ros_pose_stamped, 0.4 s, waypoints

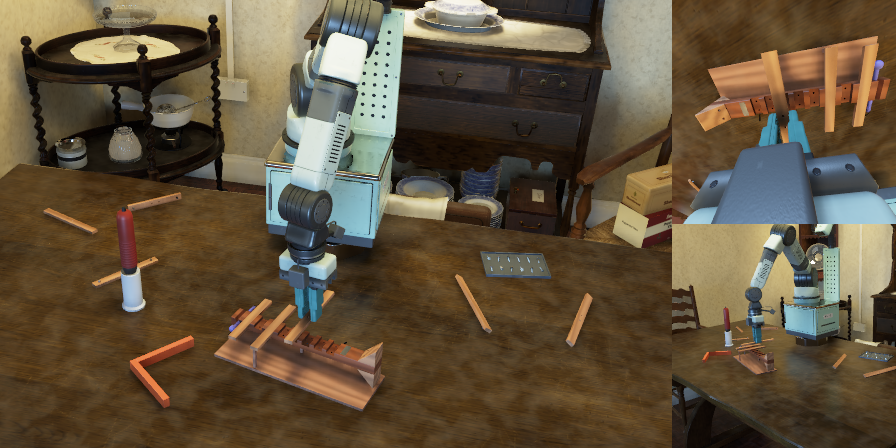R 444 61 119, 2 6 -100, -24 -97 -7, 16. Camera 1684 339 1072, -84 -16 -51, -21 98 4
pose: {position: {x: 0.4438, y: 0.0606, z: 0.1192}, orientation: {x: -0.992, y: 0.121, z: -0.006, w: 0.033}}
gripper: {position: 0.0156}

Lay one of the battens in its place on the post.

pose: {position: {x: 0.4436, y: 0.0609, z: 0.1151}, orientation: {x: -0.992, y: 0.121, z: -0.005, w: 0.032}}
gripper: {position: 0.0000}
